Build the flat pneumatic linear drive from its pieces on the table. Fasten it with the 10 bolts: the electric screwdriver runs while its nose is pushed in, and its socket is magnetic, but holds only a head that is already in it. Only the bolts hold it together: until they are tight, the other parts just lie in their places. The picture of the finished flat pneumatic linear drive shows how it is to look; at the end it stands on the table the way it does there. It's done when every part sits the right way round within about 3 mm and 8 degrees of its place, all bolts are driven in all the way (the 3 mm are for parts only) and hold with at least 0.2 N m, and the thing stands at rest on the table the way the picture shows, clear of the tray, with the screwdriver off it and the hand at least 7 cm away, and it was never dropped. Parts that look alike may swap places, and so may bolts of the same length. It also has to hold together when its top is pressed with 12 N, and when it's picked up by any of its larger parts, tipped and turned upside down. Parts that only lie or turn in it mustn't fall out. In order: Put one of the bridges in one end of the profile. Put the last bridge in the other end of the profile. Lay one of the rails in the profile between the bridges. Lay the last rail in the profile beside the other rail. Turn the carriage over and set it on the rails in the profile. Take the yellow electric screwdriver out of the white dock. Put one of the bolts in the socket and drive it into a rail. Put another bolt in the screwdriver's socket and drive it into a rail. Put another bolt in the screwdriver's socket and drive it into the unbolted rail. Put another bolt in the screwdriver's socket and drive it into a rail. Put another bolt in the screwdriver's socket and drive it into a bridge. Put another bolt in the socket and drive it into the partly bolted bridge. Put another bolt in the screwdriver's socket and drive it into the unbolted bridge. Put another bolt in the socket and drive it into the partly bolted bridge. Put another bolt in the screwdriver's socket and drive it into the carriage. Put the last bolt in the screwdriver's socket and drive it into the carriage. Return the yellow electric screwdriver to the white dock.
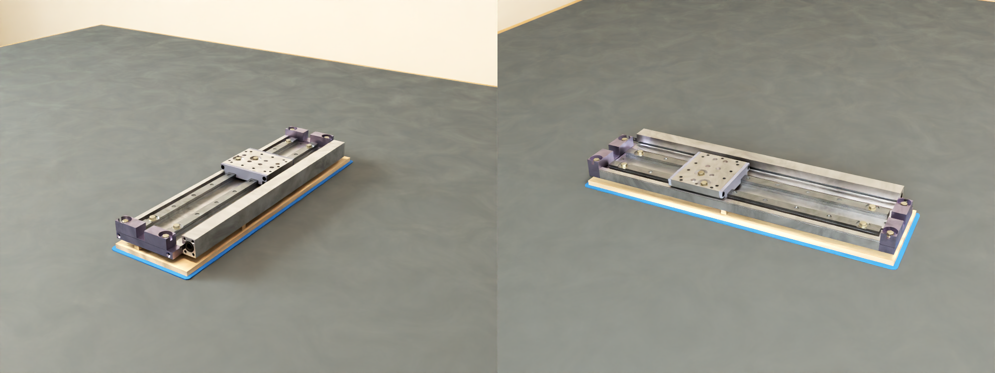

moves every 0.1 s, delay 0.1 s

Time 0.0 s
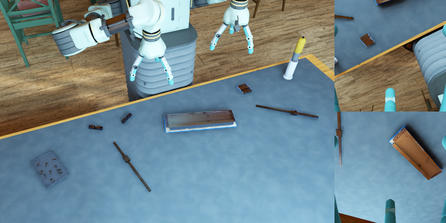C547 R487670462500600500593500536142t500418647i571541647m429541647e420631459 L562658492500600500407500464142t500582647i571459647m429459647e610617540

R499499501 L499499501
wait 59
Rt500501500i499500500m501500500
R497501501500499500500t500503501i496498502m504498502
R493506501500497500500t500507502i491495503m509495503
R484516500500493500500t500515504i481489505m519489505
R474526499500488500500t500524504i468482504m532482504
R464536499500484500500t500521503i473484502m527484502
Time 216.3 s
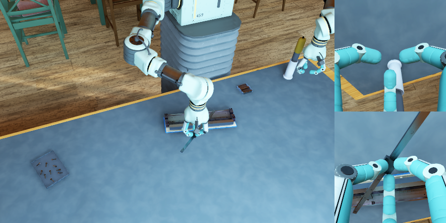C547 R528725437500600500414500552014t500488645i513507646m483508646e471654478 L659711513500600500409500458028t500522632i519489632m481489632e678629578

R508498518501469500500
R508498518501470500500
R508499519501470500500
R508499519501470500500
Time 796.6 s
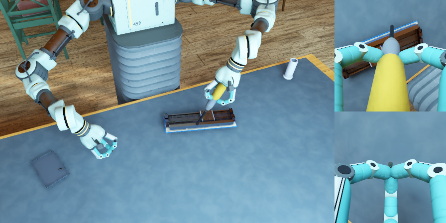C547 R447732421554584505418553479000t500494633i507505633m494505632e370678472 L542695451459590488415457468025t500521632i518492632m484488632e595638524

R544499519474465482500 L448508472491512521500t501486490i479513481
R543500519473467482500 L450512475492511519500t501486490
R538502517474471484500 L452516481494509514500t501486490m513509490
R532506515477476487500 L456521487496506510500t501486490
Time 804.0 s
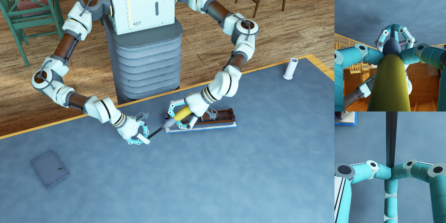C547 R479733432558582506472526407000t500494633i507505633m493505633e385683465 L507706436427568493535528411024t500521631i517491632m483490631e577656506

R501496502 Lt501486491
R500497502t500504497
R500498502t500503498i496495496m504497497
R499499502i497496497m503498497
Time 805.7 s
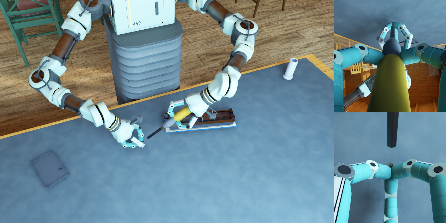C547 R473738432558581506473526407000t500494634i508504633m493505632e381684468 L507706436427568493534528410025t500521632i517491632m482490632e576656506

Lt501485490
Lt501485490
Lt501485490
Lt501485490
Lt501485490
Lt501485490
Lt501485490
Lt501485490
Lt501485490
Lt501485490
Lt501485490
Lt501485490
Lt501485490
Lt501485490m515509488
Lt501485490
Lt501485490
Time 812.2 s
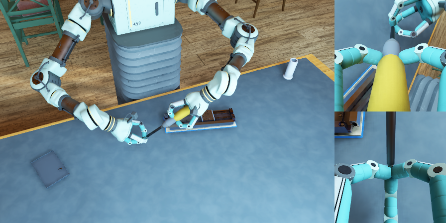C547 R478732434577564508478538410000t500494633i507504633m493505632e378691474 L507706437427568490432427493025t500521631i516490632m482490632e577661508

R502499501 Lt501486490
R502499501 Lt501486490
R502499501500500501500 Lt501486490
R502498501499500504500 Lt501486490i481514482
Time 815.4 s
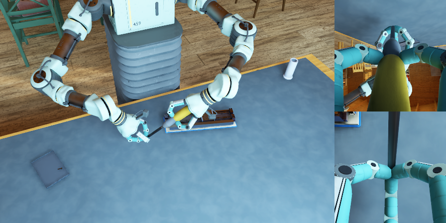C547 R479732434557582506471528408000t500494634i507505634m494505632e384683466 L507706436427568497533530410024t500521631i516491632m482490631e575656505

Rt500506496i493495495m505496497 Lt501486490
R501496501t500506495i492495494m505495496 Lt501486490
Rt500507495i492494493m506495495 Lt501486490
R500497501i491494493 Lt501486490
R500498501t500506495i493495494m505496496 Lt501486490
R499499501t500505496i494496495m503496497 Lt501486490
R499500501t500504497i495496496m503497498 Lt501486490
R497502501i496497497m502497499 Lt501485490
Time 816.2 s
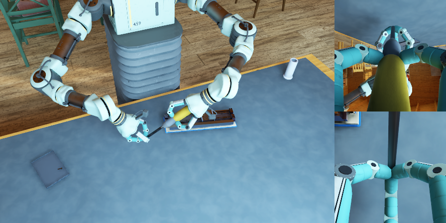C547 R478732434557582506471528408000t500494634i507505634m494505632e384683466 L506706436427568497532530410024t500521632i516491632m482490631e574656505

R495504501t500503498 Lt501485490
R492506500i497497497m501498499 Lt501485490
R490508500i497498498 Lt501485490
R488509500t500503498m501499499 Lt501485490
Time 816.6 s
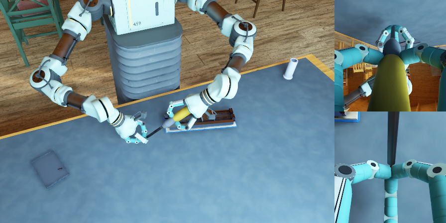C547 R476734433557582506471528408000t500494634i507505634m494505633e383683466 L506706437427568497532530410025t500521632i516491632m482490631e574657505

R489508501 Lt501485490
R493504501m501498499 Lt501485490
Lt501485490
Lt501485490
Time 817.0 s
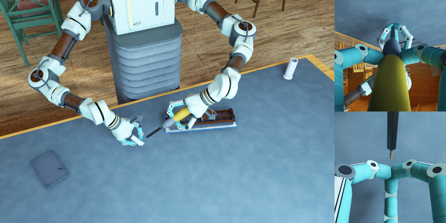C547 R473737433557582506471527408000t500494634i507505634m493505633e380684468 L506706437427568497532530410025t500521632i516491632m482490631e574656505

Lt501485490
Lt501485490
L500497502t501485490
Lt501485490
Lt501485490
Lt501485490i481513483
Lt501485490
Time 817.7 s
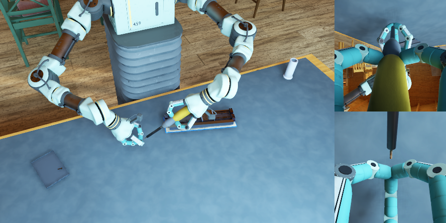C547 R473737433557582506471528408000t500494634i507505634m493505633e380684468 L506706437427568497532530410025t500521632i516491632m482490631e574656505

Lt501485490
Lt501485490
Lt501485490
Lt501485490
Lt501485490
Lt501485490
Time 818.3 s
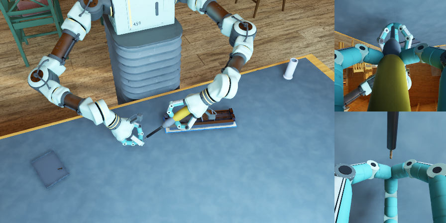C547 R473737433557582506471528408000t500494634i507505634m493505633e380684468 L506706436427568497532530410025t500521632i516491632m482490631e574656505

Lt501485490
Lt501485490
Lt501485490
Lt501485490
Lt501485490
Lt501485490
Lt501485490
Lt501485490
Lt501485490
R499497501t500506496i493496495m505496496 L502496502t501485490
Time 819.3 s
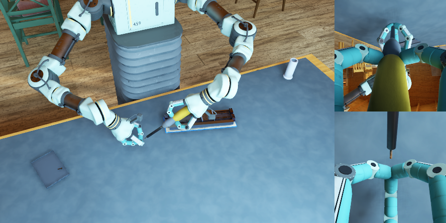C547 R473737433557582506471528408000t500494634i507505634m493505633e380684468 L506706437427568497532530410025t500521632i516491632m482490631e574656505

R495493500t500511491i486492488m512492490 L506493503499501500500t501485490
R487489496500500501500t500513490i484490486m514491488 L512489505497502498500t501485490
R477487492499500503500t500516486i480488479m519488481 L518486509493505495500t501485490e512484506
R466488487499500505500t500514488i482489481m517488483 L522484513488508491500t501485490
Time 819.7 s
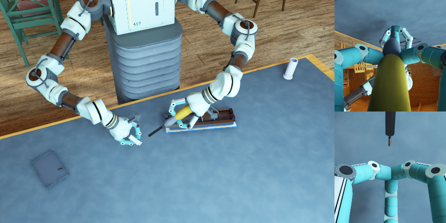C547 R470735432557582506470527408000t500496633i505504633m494505632e379682468 L509704437428569497531528409025t500521632i516491632m482490631e575655505

R456491485499500508500t500507493i489493489m511492490 L523486517484512487500t501485490
R450494483499500510500t500496498i501499497m500498498 L523487520481516483500t501485490
R448498482498499512500t500492500i505502500m495501501 L522489522479519481500t501485490
R448500482498499513500t500492501i506504501m494502501 L522490523480520480500t501485490
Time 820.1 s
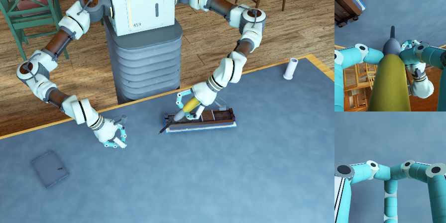C547 R454732426548588505468523408000t500493631i506503632m494504631e372676469 L517700443439579492518504402025t500521632i516491632m482490631e583647510

R447500481498499513500m495503501 L522490523481520480500t501485490
R446500481498500513500t500496500i504503500m496503500 L522491522482521480500t501486490
R446500481498500513500i503502500 L521491522484522479500t501486490
R446501482498500514500t500496500i504502500m497502501 L521491522485523478500t501485490
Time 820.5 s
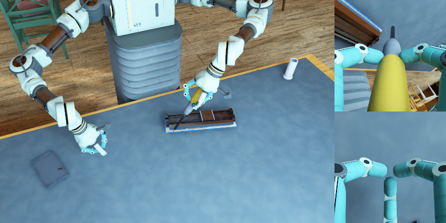C547 R433733419533594503466515407012t500486632i512507632m488507632e368670469 L526698450458589484490478403025t500521632i516491632m482490631e589637517

R446501481499500514500 L521490521487523478500t501485490
R446501481498500514500t500497500i503502500m497502500 L521491521489524477500t501486490
R446502480498499514500t500498500 L521491521491524477500t501486490
R448502482498499513500t500497500i503502500m497501500 L521491522492524476500t501486490
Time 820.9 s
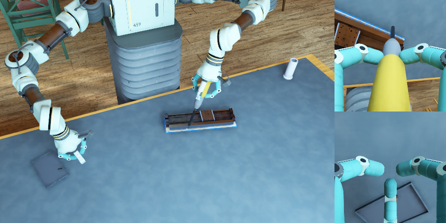C547 R413734411517599501464508407020t500482632i516509633m485509633e366665469 L534695457479595479455471415024t500521632i516491632m482490631e592627522

R452502484499499512500i502501500m498501500 L520492522493523477500t501486490
R461500487499500510500m498501500 L518495520495522478500t501486490
R472500491499500507500 L515500516497518481500t501486490
R484499495499500505500 L511505512498513486500t501486490
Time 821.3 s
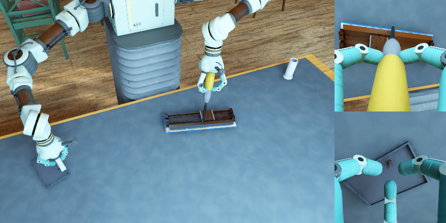C547 R396735405503600501464502407025t500479632i518510633m482510632e366662469 L541694464500596473426482435024t500521632i516491632m482490631e592617526

R493498499 L506508508499508492500t501486490m515509488
L503507505t501486490
R500498501 L501503503500501499500t501486490
Lt501486490
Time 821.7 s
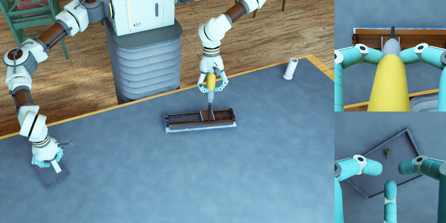C547 R393735404500600500464500407025t500479632i518510633m482511632e366662468 L544697466507596472419489443024t500521632i516491632m482490631e591615526

L500498502t501486490
Lt501486490
Lt501486490
Lt501486490
Lt501486490
Lt501486490
Lt501486490m515510488
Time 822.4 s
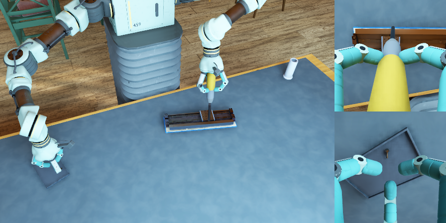C547 R393736404500600500464500407025t500479632i518510633m482511632e366662468 L544697467507596472419489443024t500521632i516491632m482490631e591615526

Lt501486490
Lt501486490
Lt501486490
Lt501486490
Lt501486490
Lt501486490
Lt501486490
Lt501486490
Lt501486490
Lt501486490i481512483
Lt501486490
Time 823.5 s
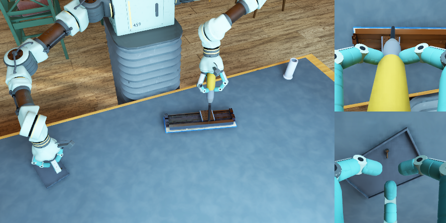C547 R393736404500600500464500407025t500479632i518510633m482511632e366662468 L544697467507596472419489443024t500521632i516491632m482490631e591615526

Lt501486490
Lt501486490
Lt501486490
Lt501486490
Lt501486490
Lt501486490
Lt501486490
Lt501486490
Lt501486490
Lt501486490
Lt501486490
Lt501486490
Lt501486490
Lt501486490
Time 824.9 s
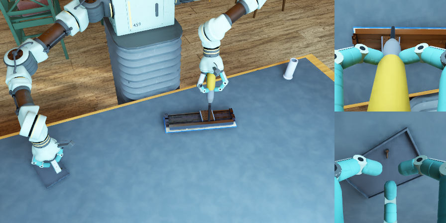C547 R393736404500600500464500407025t500479632i518510633m482511632e366662468 L544697467507596472419489443024t500521632i516491632m482490631e591615526

Lt501486490
Lt501486490
L500498506t501486490
L499498512t501486490
L498498524t501486490
L497499535t501486490
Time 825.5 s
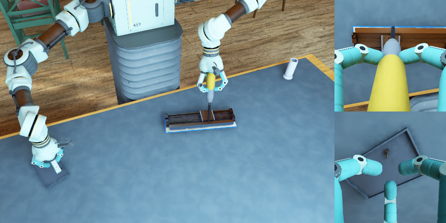C547 R393736404500600500464500407025t500479632i518510633m482511632e366662468 L544697468507596472419489443024t500521632i516491632m482490631e591615526

L496500542t501486490
L495502543t501486490
L496505535500500499500t501486490
L498508523t501486490
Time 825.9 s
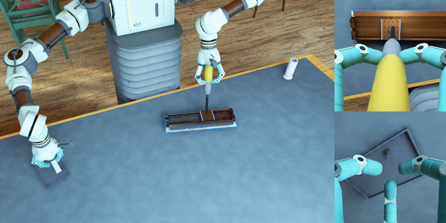C547 R393736404500600500464500407025t500479632i518510633m482511632e366662468 L542698481507596472419489443024t500521632i516491632m482490631e595615531

L499507511t501486490
L500505504t501486490
Lt501486490
Lt501486490
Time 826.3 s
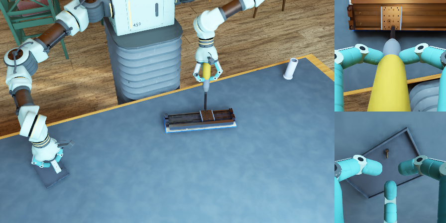C547 R393736404500600500464500407025t500479632i518510633m482511632e366662468 L542701487508596472419490443024t500521632i516491632m482490631e595617532

Lt501486490
Lt501486490
Lt501486490
Lt501486490
Lt501486490
L501499501t501486490
L501500500t501486490
L502500501t501486490
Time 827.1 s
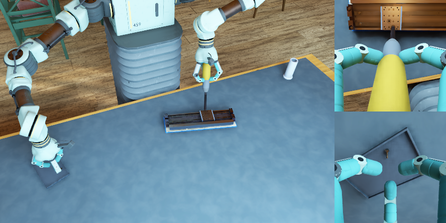C547 R393736404500600500464500407025t500479632i518510633m482511632e366662468 L542701487508596472419490443024t500521632i516491632m482490631e595617532

L503500501t501486491
hold
L502499502t501486490
L499499502t501486490
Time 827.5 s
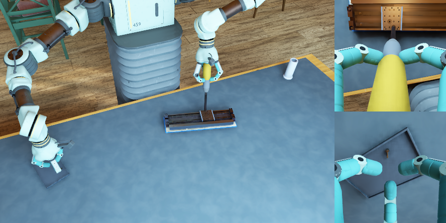C547 R392736404500600500464500407025t500479632i518510633m482511632e366662468 L542701487507596472419489443024t500521632i516491632m482490631e596617532

L496499501t501486491m516509488
L495499501t501486491
L498498502t501486491
L502498503t501486490
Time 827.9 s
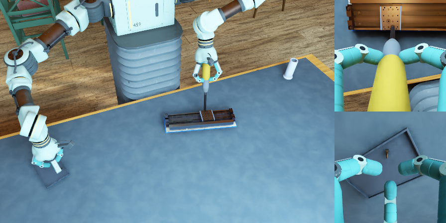C547 R393736404500600500464500407025t500479632i518510633m482511632e366662468 L541701487508596472419490442024t500521632i516491632m482490631e595617531

L505498503t501486490
L505499503t501486490
L503498503
L499498502
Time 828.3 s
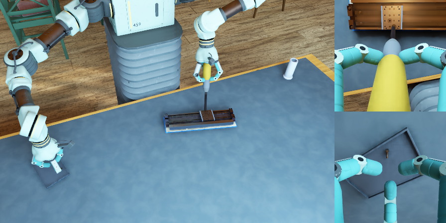C547 R393736404500600500464500407025t500479632i518510633m482511632e366662468 L542701487508596472419489443024t500521631i516491632m482490631e596617532

L495499502
Lt501486491
Lt501486491
L501498503t501486490
